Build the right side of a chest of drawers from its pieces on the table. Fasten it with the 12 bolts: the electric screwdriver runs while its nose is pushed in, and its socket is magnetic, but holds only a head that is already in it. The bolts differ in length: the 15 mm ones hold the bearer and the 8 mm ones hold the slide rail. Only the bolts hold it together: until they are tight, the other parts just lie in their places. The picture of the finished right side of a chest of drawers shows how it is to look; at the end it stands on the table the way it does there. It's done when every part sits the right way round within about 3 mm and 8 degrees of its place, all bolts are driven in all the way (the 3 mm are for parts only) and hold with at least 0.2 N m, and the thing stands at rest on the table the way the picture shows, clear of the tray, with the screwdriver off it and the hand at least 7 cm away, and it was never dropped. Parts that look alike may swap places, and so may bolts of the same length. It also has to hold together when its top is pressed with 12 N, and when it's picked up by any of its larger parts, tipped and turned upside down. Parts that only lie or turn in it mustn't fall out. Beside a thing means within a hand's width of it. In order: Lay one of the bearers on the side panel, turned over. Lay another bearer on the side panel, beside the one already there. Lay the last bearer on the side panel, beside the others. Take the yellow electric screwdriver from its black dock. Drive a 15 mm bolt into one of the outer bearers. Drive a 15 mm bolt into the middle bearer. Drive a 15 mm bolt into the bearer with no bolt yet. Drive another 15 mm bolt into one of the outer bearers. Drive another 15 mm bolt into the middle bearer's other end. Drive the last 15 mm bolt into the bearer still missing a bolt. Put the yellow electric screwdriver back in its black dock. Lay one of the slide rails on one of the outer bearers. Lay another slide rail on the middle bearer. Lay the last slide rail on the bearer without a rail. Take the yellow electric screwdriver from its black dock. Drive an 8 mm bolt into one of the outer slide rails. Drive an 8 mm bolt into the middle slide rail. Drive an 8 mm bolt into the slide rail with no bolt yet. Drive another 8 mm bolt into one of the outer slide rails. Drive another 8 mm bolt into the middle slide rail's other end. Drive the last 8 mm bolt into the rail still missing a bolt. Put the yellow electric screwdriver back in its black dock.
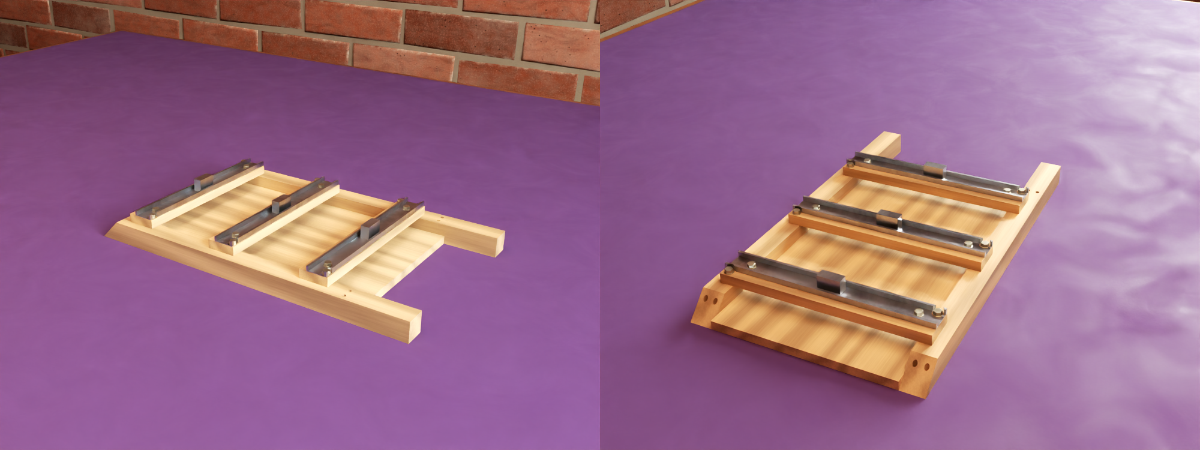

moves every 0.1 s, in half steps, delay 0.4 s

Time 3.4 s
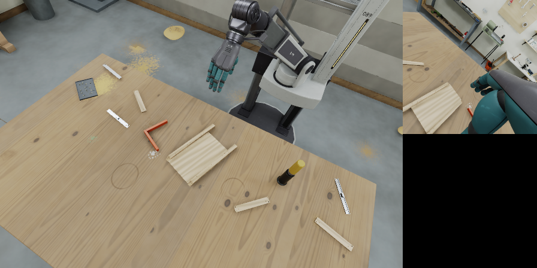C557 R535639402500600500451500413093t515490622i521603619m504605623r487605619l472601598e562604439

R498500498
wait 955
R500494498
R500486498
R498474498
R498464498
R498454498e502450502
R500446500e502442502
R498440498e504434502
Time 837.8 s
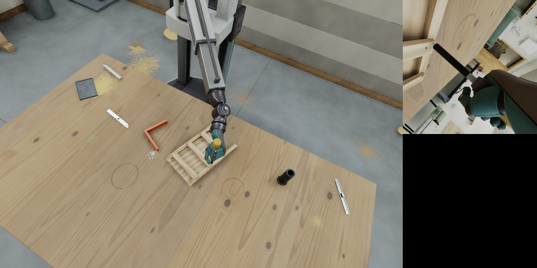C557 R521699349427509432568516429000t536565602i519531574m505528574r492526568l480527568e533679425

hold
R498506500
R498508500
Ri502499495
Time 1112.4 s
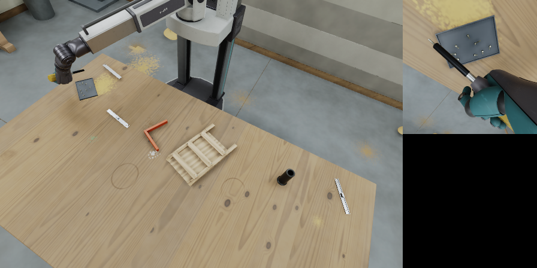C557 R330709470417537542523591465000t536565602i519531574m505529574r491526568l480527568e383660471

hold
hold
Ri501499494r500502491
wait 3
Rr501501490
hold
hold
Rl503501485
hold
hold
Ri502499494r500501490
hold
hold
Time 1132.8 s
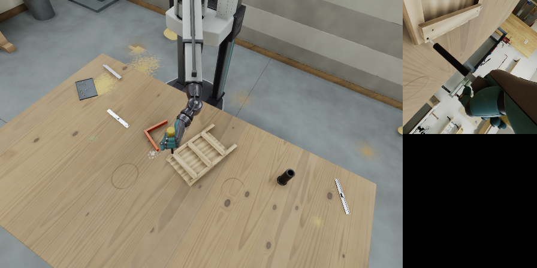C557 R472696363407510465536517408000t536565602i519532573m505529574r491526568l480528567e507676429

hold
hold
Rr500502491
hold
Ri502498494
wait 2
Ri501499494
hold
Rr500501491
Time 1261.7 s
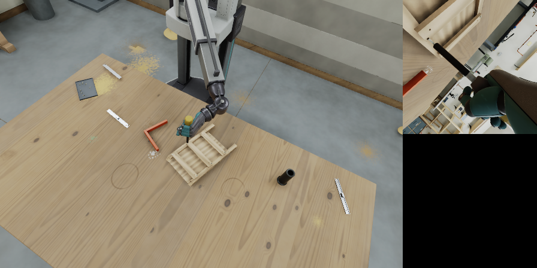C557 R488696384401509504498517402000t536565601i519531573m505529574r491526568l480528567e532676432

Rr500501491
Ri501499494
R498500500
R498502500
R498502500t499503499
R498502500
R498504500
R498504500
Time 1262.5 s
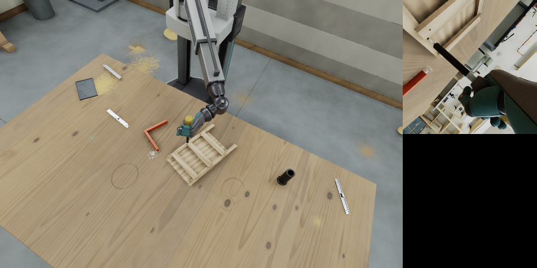C557 R488697384401509504498517402000t536565601i519531574m505529574r492526568l480528567e532676432

R498504500
R498504500
R498504500
R496504500
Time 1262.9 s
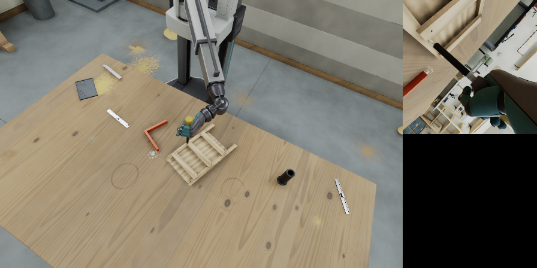C557 R488698384401509504498517402000t536565602i519531573m505529574r492526568l480528567e532677432

R496504500t498502499i500499494
R496504500
R498504500
R498498500
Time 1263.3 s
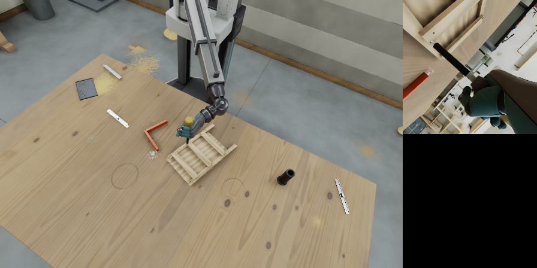C557 R488699384400509504498517402000t537565602i519531573m505529574r492526568l480528567e532678432

hold
R498498498
hold
hold
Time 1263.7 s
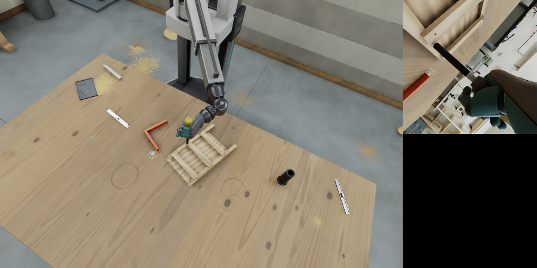C557 R488699384401510504498517402000t536565602i519532573m505529574r492526568l480527567e532678432

Ri501499494
hold
hold
hold
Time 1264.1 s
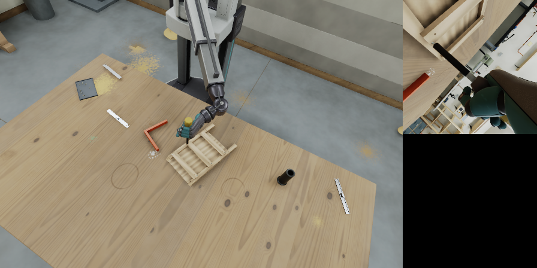C557 R488699384401509504498517402000t536565602i519531573m505529574r492526568l480528567e532678432

Rt498502499
Rr501500491l503501485
hold
hold
hold
Rr500501491
Rt498503498
Ri502499495
Rl502501486
hold
Rr499501491
hold
Rt498502499
Ri501499494
hold
hold
hold
Rr500501491
hold
hold
Ri500499494
hold
hold
hold
hold
hold
hold
hold
Ri501499494
hold
hold
Rl502501486
hold
hold
Rr500502491
hold
hold
Ri502499494
hold
hold
hold
Rr500501491
hold
hold
hold
Ri501499494
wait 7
Ri500500494
hold
hold
hold
hold
hold
Ri501499495
hold
hold
hold
hold
Rr500500491
hold
Ri502499494
hold
Rt498503499
hold
hold
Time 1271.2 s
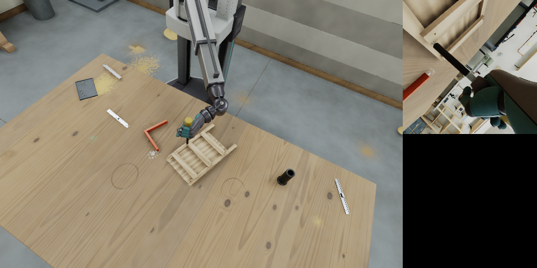C557 R488699384401509504498517402000t536565602i519531574m505529574r492526568l480528567e532678432

Rr500501491
hold
Ri501499494
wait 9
R496500500500500498500
R496504500i500499494
R498506500
R498508498
R498508498
Rl503501485
Rt499502498
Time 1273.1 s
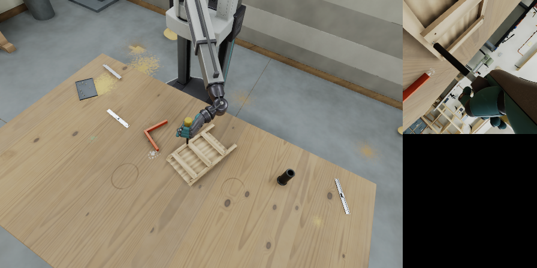C557 R488699384401510504498517402000t536565602i519532574m505529574r492526568l480528567e532678432

R498506498i501499494
hold
R498506500
R498506500l502501486
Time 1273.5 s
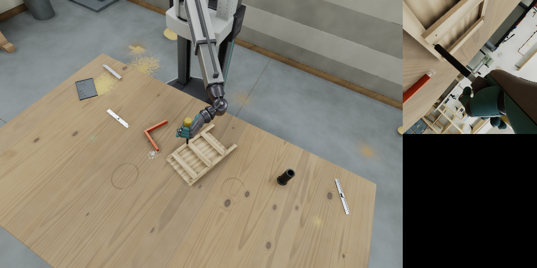C557 R488700384401511504498517402000t536565602i519532574m505529574r492526568l480527567e532678432

R498508498
Ri502499494
hold
R498506500t499502500
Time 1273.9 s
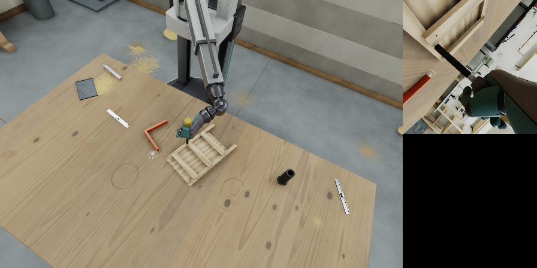C557 R488700384401511504498517402000t536565601i519531573m505529574r492526568l480527567e532679432

hold
hold
R498508498
hold
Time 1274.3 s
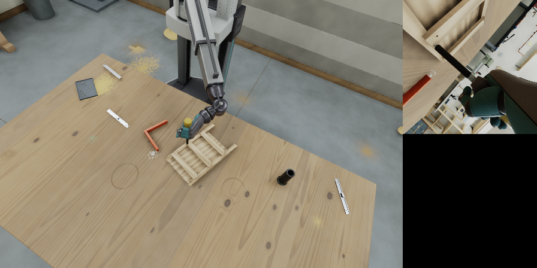C557 R488701384401511504498517402000t536565601i519531574m505529574r492526568l479527567e531679432

Rt498503498
Ri501499494
hold
R498508500
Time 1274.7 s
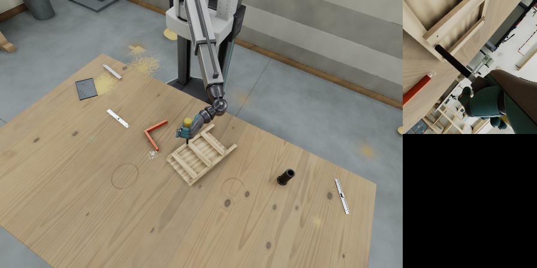C557 R487701384401511504498517402000t536565602i519531574m505529574r492526568l479527567e531679432

hold
hold
hold
Rl503501485
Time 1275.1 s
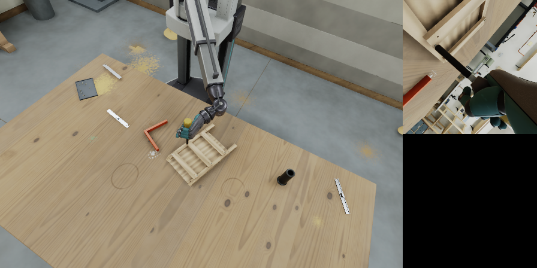C557 R487701384401511504498517402000t536565602i519531574m505529574r492526568l479527567e531679432

Rt498503498r500502491
hold
Ri500499494
hold
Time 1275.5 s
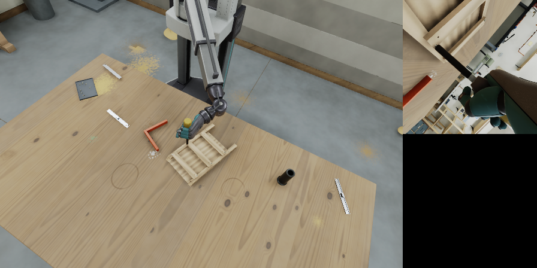C557 R487701384401512504498517402000t536565602i519531574m505529574r492526568l479527567e531679432

Rt498503499
hold
hold
hold
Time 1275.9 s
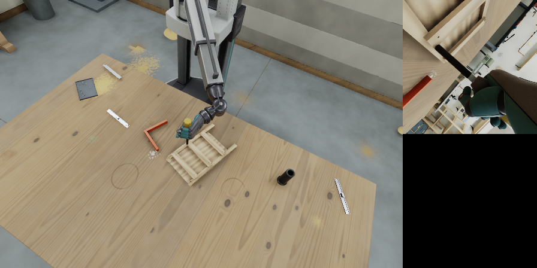C557 R487701384401511504498517402000t536565601i519531574m505529574r492526568l480527567e531679432

hold
R498508498i501499494r500501491
hold
Rl503501486
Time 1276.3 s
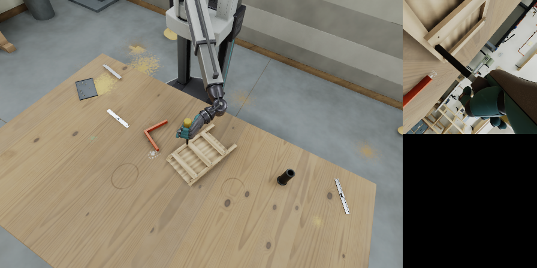C557 R487701384401511504498517402000t536565602i519531573m505529574r492526568l480527567e531679432

R498506500
hold
R500508500i502499494
hold
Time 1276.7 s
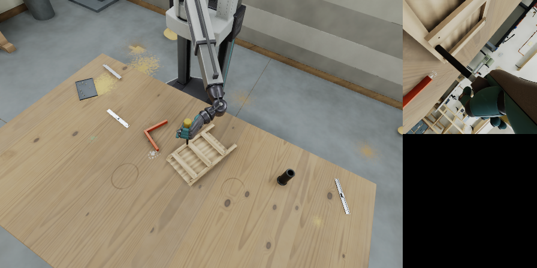C557 R487702384401511504498517402000t536565602i519531573m505529574r491526568l480527567e531680432

Rl502501486
hold
hold
R498508498
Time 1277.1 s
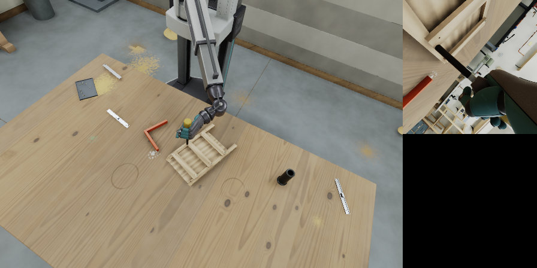C557 R488702384401511504498517402000t536565602i519531574m505529574r491526568l480528567e531680432

Rr501501491
Rl503501485
hold
hold
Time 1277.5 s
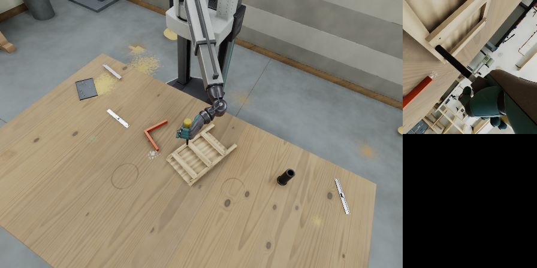C557 R488702384401511504498517402000t536565602i519531574m505529574r491526569l479528567e531680432

hold
hold
hold
hold
Ri501500494
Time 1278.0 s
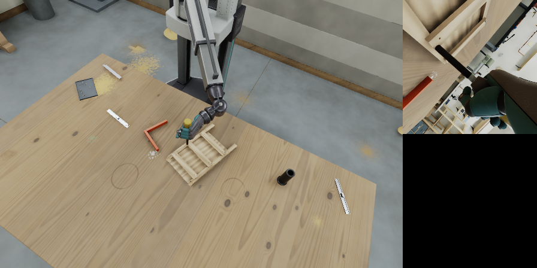C557 R487702384401512504498517402000t536565602i519532574m505529574r492526568l479528567e531680432

Rr500500491
hold
R498506500
R498500500
R498494498i501499494
R491496490510500495500t498502499
R481504481519500485500
R474512475525500480500
R474514473527498478500l502500484
R476518475527498476500
R476520475525500476500
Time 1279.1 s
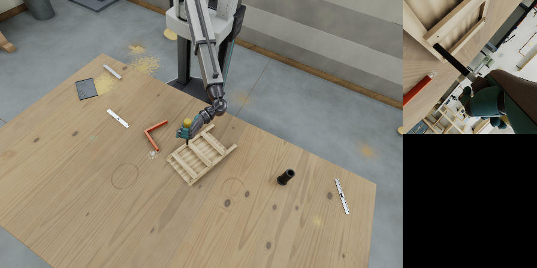C557 R487701383401514504499522402000t536565602i519532574m505529574r492526568l480528567e529676429

R483512481517500485500r500501491
R489498491
R492488496500500500500
R494484496
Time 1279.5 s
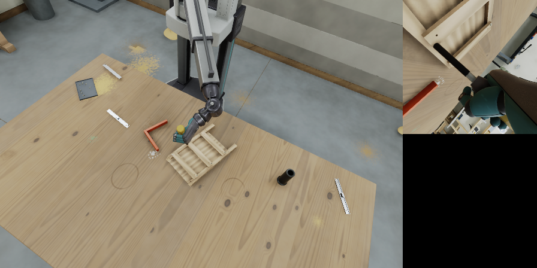C557 R482705378405529508505540408000t536565602i519532574m505529574r492526568l479527567e522669421

R496488496l503501484
Ri500499493
R498498500
hold
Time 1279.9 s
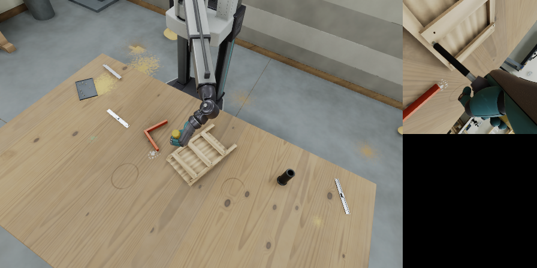C557 R480705376406533510507545411000t536565602i519532574m505529574r492526568l479527567e520667418

hold
hold
Ri501499494
hold
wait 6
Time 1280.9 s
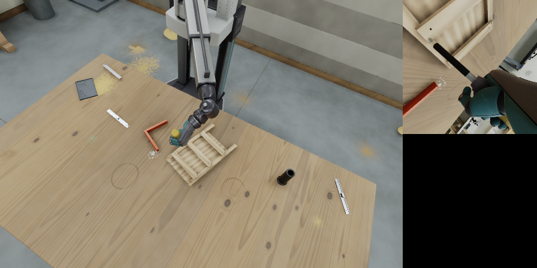C557 R480704376406533510506544411000t536565601i519531574m505529574r492526568l480527567e520667418

Ri502499494
hold
hold
hold
hold
Rt498503498l502501485
hold
Ri501499493
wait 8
Ri500499493l503501484
hold
hold
Rt499503499
hold
hold
hold
hold
Ri501499494
hold
Rr500502490
Rl502501485
hold
hold
hold
hold
Rt498503499
hold
Ri502499493
hold
Rt498503498
hold
hold
hold
Ri501499493
hold
hold
Rt498502498
Rr500501490
hold
hold
hold
hold
Rt498502500i500499493
hold
Rl503501484
hold
hold
hold
hold
hold
Ri501499494
hold
hold
hold
hold
hold
Rl502500485
hold
hold
Rt498503498i502499494
hold
hold
hold
Rl503501485
hold
hold
Ri501499493
hold
hold
Rt498502499
hold
hold
hold
hold
hold
Ri500499493
hold
hold
hold
hold
hold
hold
hold
Ri501499494l502500485
hold
hold
Rr500500490
hold
hold
hold
Ri502500493l503501485
Rr500501491
hold
hold
hold
hold
hold
hold
hold
Ri501499493
hold
hold
hold
Rt499503499
hold
hold
hold
Rr500502491
Ri500499494
hold
hold
Rl502501486
Rt498502499
hold
hold
hold
hold
hold
hold
Ri501498493
Rt498502499r499501490
hold
hold
Rr500501490
hold
Rt498503498
Rl503501485
hold
hold
hold
Ri502499494
hold
hold
hold
Rr501501490l502501485
Ri501499493
hold
Rt498502499
Rr500501490
hold
hold
hold
hold
Ri500500493
hold
hold
hold
Rr499501490
hold
hold
Ri501499494
hold
hold
Rr500501490
hold
R492486504
R483468509500504500500i502499494
R465456522500508500500
R450456537500512502500
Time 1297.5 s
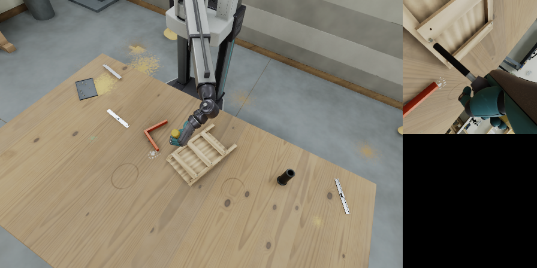C557 R480704376406533510506544411000t536565602i519532574m505529574r491526568l480527567e520667418

R435466552498516504500
R425474559498520506500r501501490
R420482563498522506500
R418488565498522506500l503501485
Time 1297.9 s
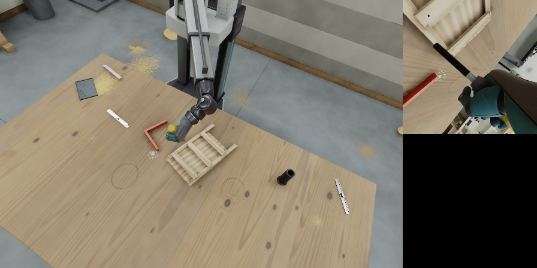C557 R474697380406532514501545410000t536565602i519531574m505529574r491526568l480527567e516661421

R416490567498522506500i501499493
R414492569498522506500
R414492571498522506500
R412492571498524506500r500500490
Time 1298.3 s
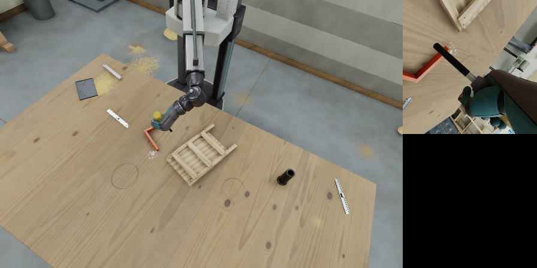C557 R458692394408528527486543411000t536565602i519531574m505529574r492526568l480528567e505659428

R412492571498524508500
R414494573500524508500
R416498573498522506500
R414498571498522506500
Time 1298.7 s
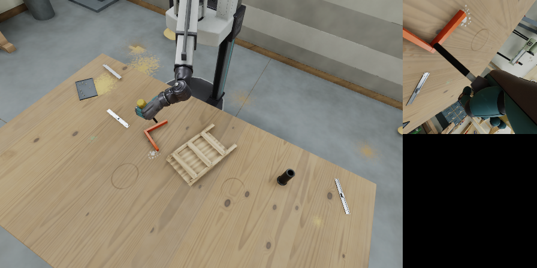C557 R440691409412524541470541414000t536565602i519531574m505529574r492526568l480528567e492659436

R412498569498522506500i500500493r499501490l502501485
R408500568498522506500
R408500572498522506500
R412500573498522508500
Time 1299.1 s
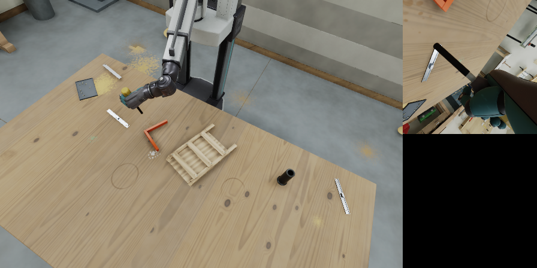C557 R422690425419520555454538420000t536565602i519531574m505529574r492526568l480528567e478661443

R416504571498522506500
R416508565498522506500t498503499r500501490
R414508565498522506500i501499494
R414510567498522508500
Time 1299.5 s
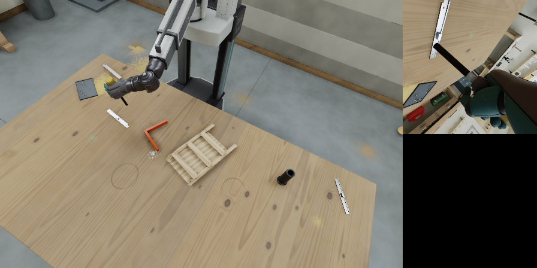C557 R404689441428516567440534428000t536565602i519532573m505529574r491526568l480528567e463663450

R414510569498522508500
R412510571496522506500
R414508571496522506500
R416508571498522506500
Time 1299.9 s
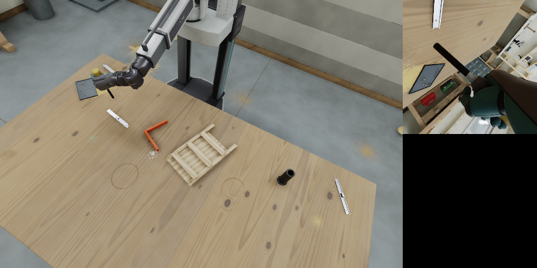C557 R387691455439513578427530438000t536565602i519532573m505529574r491526568l480528567e447666455

R416508569498522506500
R412508569498522506500i502499494
R414512567498520506500
R416516565496520506500
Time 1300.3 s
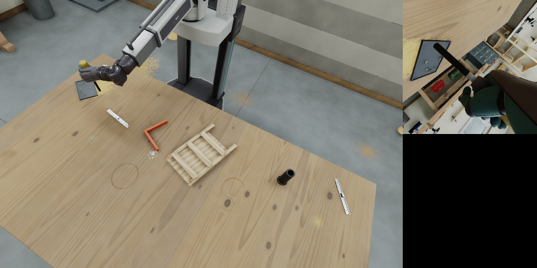C557 R370693471452512587417526451000t536565602i519532573m505529574r491526568l480528567e429669461

R425520557496518506500t498502499r500502491
R439526548498514506500
R458532533498508504500
R475536520498504502500
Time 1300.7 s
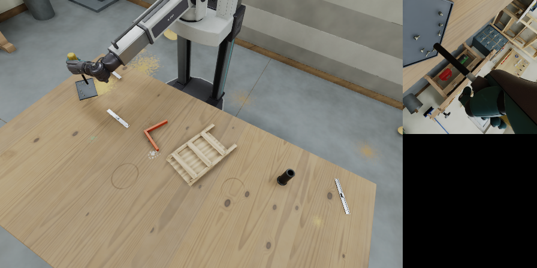C557 R352695486466511593409521465000t536565602i519531574m505529574r491526568l480528567e410673466

R488528507500502500500
R496514502
Ri501499493
hold
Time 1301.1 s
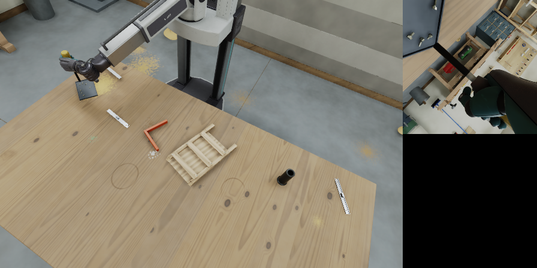C557 R343701494473510596406518472000t536565602i519531574m505529574r492526568l480528567e399680470

R500498498496500500500t498502498
hold
hold
Rr500501490
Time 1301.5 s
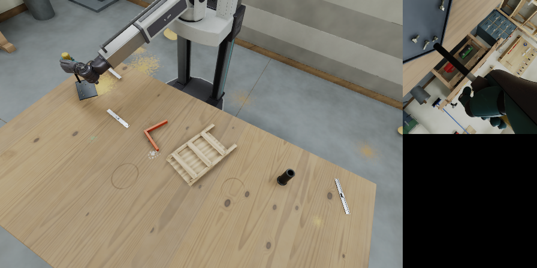C557 R343703494474510596406518472000t536565602i519531574m505529574r492526568l480528567e399682470

hold
hold
Rt499502500
hold
hold
hold
hold
hold
Ri500499494
hold
hold
hold
hold
Rt498503498
hold
hold
hold
Ri501499494
hold
hold
hold
hold
Rt498502499
hold
hold
hold
Ri502499494
hold
hold
hold
hold
hold
Ri501499493
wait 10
Ri500499493
hold
hold
hold
hold
hold
hold
R502500500i501499494
R506502504
R510502503
R510502503
R506504504
R502504502
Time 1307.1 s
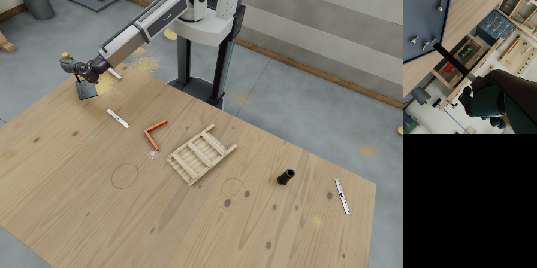C557 R343703494474511596406518472000t536565601i519531573m505529574r492526568l480528567e399682470

R500504502
R500504500t499502499i502499494
hold
hold
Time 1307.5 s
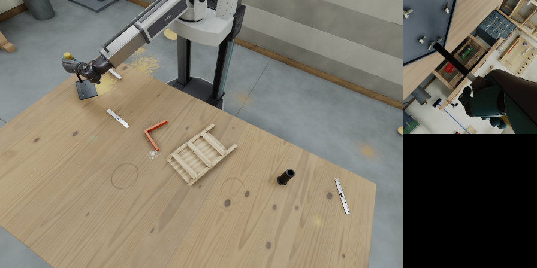C557 R345704495473511596406518472000t536565601i519531573m505529574r492526568l480528567e401682471

hold
hold
hold
hold
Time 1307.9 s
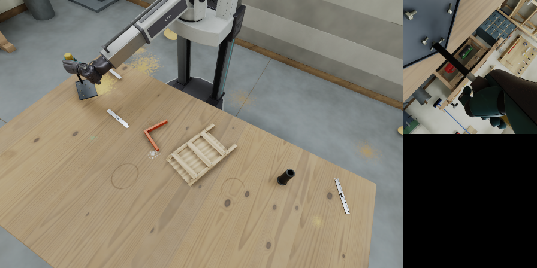C557 R345705495474511596406518472000t536565601i519531573m505529574r492526568l480528567e401683471

Ri501499494
hold
hold
hold
Ri500499493
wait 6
R500502500
R500504498
R498504498
R498504498
R500498500t498502500
hold
hold
Ri501500494
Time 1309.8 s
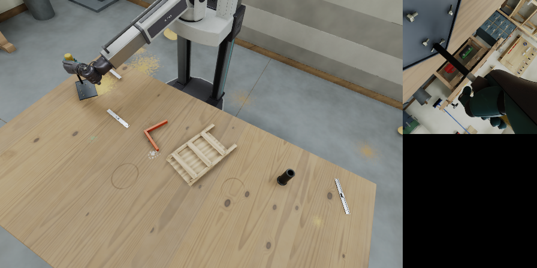C557 R345706495474511596406518472000t536565601i519531573m505529574r492526568l480527567e401683471

hold
Rt498503498
hold
hold
hold
